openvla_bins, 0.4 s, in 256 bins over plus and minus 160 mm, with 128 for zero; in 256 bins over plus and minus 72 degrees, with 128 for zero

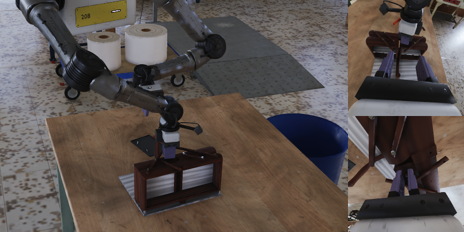R -17 130 1892, -2 89 46, 21 46 -86, 12. L -69 -24 1985, 31 73 -60, -94 14 -31, 54. Base. Camera 1174, 2 -89 -46

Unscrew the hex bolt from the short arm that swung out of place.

128 130 129 128 128 128 0 128 128 128 128 128 128 147 128 128 128
